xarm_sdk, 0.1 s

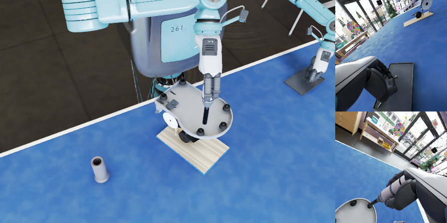R 504 -133 371, 5 2 -100, 86 -51 3, 27, tips 7 28 123, 25 68 125, 6 71 125. L 362 448 17, -13 -17 -98, -79 62 -1, 0, tips 19 -40 106, 19 -54 108, 7 -45 63. Base. Camera 963 -477 980, -56 28 -78, 44 90 0
right.set_servo_cartesian([504.4, -133.0, 371.1, 178.2, -2.2, 59.2])
right.set_gripper_position(239)
right.move_thumb(7.5, 27.5, 123.5)
right.move_index(24.8, 68.2, 125.1)
right.move_middle(6.4, 70.8, 125.0)
left.set_servo_cartesian([361.6, 447.9, 17.3, -179.7, -12.5, -128.2])
left.set_gripper_position(0)
left.move_thumb(18.6, -40.4, 106.0)
left.move_index(19.0, -53.6, 107.7)
left.move_middle(6.8, -44.7, 62.7)
base.move(0.0, 0.0, 0.0)

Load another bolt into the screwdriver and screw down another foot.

right.set_servo_cartesian([499.4, -93.8, 382.9, 180.0, -5.1, 56.5])
right.set_gripper_position(106)
right.move_thumb(10.9, 43.6, 119.4)
right.move_index(22.8, 60.9, 123.2)
right.move_middle(6.3, 61.7, 122.4)
left.set_servo_cartesian([372.9, 423.3, 28.7, -178.3, -18.9, -126.4])
left.move_thumb(21.1, -54.8, 96.8)
left.move_index(21.9, -39.8, 98.4)
left.move_middle(6.8, -44.7, 62.6)
